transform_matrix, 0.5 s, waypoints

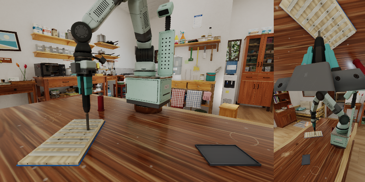R 444 -52 185, 0 0 -100, 3 -100 0, 28. Camera 739 405 270, -82 -55 -16, -56 83 1
matrix: 1.000 0.027 0.002 0.444 0.027 -1.000 0.005 -0.052 0.002 -0.005 -1.000 0.185; gripper: 0.028

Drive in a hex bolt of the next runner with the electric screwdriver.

matrix: 1.000 0.028 0.003 0.443 0.028 -1.000 -0.001 -0.052 0.003 0.001 -1.000 0.179; gripper: 0.000
